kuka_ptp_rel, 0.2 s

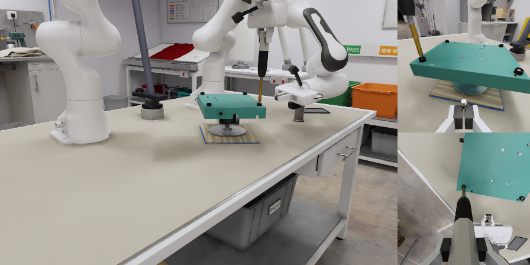R joints -27 15 69 110 -16 63 -8, 532 3 344, 4 4 -100, -83 56 -1, 28. L joints 4 39 -2 110 58 99 27, 519 164 134, -55 -82 -17, -83 56 2, 2. Camera 1067 -963 345, -61 74 -28, 77 64 2

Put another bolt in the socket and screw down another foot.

R: GRIP(0.1)
L: PTP_REL {A1 0.74, A2 -0.37, A3 1.24, A4 1.12, A5 1.35, A6 -0.71, A7 -1.02}
L: GRIP(4.3)
